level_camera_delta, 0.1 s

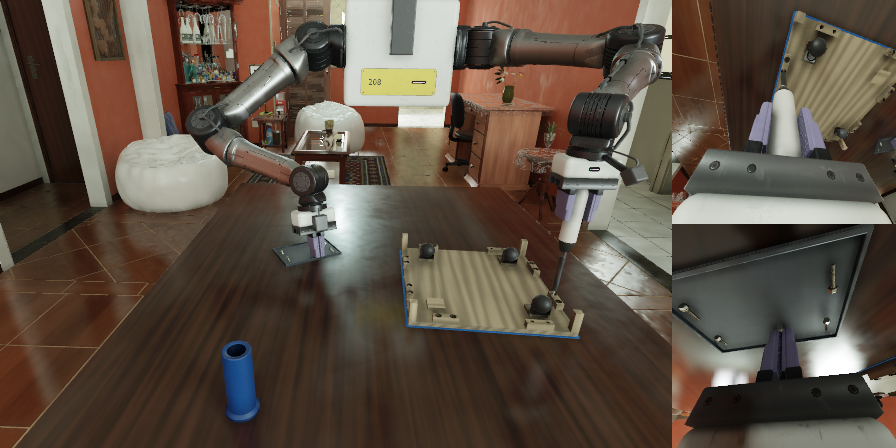R -43 447 891, 10 97 -20, 89 0 45, 2. L 439 268 700, -1 100 -3, -100 -1 1, 30. Base. Camera 466, 0 39 92, 100 -1 0

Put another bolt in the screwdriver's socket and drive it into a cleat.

R500501500500500500499 L500502500500500500471 B500500500
